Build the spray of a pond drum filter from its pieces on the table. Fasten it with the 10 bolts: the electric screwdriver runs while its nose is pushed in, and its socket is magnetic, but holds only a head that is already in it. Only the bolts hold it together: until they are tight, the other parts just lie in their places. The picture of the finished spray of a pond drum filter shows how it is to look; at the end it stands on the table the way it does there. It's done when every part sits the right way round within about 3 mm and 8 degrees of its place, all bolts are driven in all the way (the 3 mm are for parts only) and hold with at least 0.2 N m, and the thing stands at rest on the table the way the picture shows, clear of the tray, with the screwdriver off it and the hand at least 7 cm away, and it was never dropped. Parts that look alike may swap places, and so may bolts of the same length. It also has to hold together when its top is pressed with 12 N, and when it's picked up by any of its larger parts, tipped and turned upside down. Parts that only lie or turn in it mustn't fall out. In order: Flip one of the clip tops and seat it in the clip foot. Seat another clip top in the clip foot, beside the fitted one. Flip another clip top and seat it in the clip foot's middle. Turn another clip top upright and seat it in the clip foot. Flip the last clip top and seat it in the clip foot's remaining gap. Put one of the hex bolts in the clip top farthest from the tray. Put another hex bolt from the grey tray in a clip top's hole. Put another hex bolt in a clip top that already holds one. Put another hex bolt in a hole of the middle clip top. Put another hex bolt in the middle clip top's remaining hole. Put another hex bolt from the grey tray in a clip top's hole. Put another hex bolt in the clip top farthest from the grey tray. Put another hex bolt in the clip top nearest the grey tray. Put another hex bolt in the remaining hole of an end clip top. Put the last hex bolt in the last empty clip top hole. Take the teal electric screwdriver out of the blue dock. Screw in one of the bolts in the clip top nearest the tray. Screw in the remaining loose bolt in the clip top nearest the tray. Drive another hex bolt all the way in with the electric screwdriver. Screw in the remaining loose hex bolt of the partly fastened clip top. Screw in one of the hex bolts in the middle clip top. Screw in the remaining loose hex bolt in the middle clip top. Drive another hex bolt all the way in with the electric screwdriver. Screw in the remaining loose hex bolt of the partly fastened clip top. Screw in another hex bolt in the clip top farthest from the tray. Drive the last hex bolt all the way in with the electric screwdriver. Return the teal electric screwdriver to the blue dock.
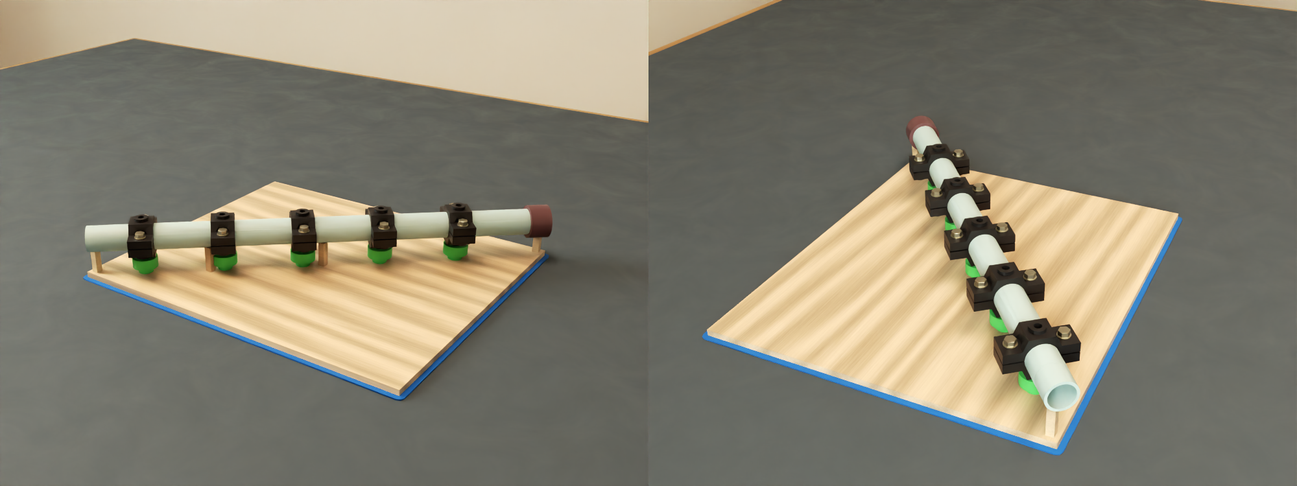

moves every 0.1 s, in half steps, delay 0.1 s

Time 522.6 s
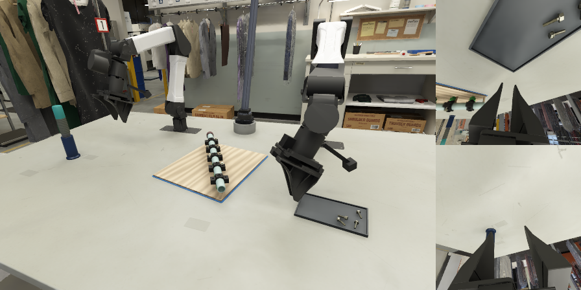C524 R403566464471589465577500436061 L544588360458590488507490401022

L610506475512512468504
L602504481513512472500
L588504490513510476500
L574504494513510481500
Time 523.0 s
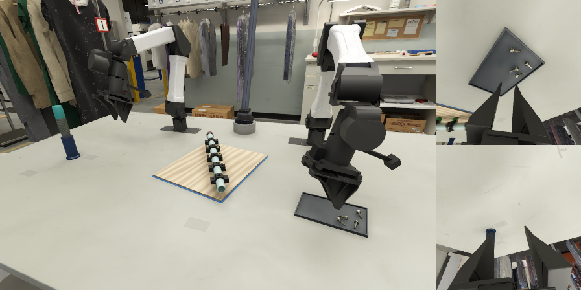C524 R403566464471589465577500436061 L565589356477597498498497400026

L560504496510508484500
L546506498508506489500
L530510499506504493500
L517514499
